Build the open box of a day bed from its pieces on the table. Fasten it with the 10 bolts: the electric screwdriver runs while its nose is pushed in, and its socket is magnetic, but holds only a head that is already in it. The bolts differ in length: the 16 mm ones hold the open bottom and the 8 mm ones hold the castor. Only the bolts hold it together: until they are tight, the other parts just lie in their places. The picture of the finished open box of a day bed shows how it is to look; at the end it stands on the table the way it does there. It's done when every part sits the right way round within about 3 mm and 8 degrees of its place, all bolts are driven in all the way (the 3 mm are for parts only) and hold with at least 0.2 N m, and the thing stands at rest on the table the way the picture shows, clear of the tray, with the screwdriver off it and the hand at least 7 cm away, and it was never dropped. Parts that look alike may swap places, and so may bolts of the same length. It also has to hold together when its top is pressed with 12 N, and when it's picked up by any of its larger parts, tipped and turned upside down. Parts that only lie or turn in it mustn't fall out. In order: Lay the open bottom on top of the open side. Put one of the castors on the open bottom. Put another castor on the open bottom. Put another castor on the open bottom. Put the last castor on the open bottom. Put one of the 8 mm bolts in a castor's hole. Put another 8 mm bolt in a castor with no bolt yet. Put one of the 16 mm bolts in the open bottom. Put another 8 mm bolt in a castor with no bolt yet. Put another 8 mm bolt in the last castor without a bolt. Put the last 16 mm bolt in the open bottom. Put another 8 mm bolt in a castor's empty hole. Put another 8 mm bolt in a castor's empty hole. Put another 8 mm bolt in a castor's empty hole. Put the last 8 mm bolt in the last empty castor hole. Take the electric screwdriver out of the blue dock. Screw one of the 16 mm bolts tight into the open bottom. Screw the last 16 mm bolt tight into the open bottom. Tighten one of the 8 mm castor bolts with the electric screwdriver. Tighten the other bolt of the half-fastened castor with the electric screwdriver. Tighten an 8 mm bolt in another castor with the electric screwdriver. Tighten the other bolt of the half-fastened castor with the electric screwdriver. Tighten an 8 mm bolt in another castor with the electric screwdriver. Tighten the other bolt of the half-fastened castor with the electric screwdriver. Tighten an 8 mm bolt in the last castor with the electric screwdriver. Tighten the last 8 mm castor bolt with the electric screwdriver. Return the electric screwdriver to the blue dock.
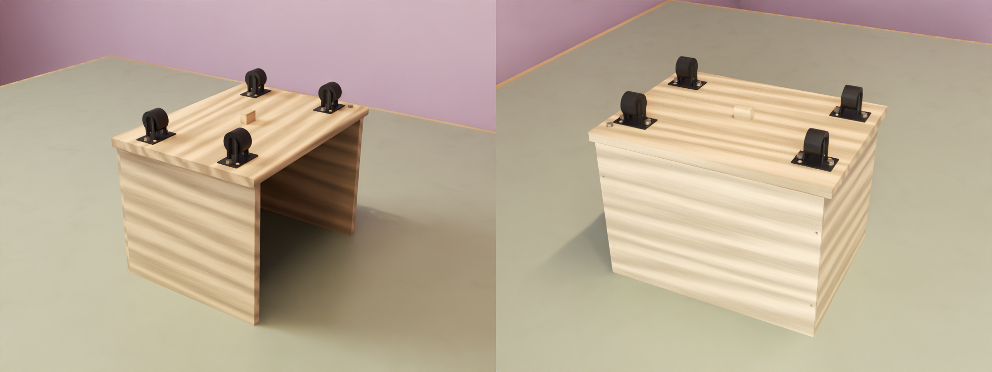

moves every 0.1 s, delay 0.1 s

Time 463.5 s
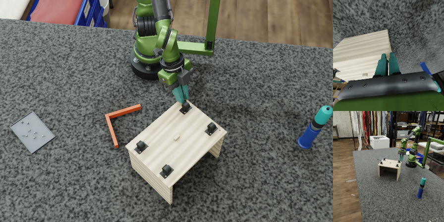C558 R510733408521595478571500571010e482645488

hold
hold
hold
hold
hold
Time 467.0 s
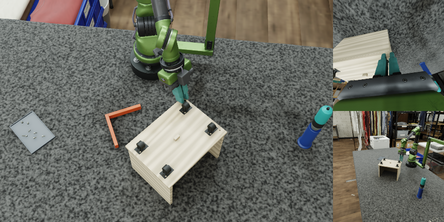C558 R510733408521595478571500571010e482645488

hold
hold
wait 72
R500499500
R500497500
R500492499
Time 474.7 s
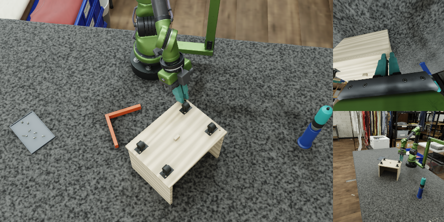C558 R510732408521595478571500571010e482645488

R499486498
R494482494501500501500
R486481490502501503500
R475488483503502506500
R464497477505503509500
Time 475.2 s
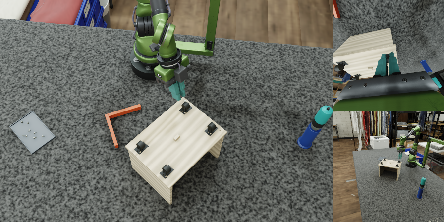C558 R505724404518596480571501570010e482645489

R456504475506503510500
R450508476506503511516
R447511478507504511500
R445514480508504511500
R445515483508503512500
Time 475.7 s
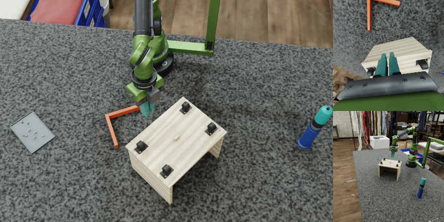C558 R480728392499600492575507566010e482645472

R445515485508503512500
R444516489508503511500
R442518493509502511500
R441518497510502511500
R442517500510502511500
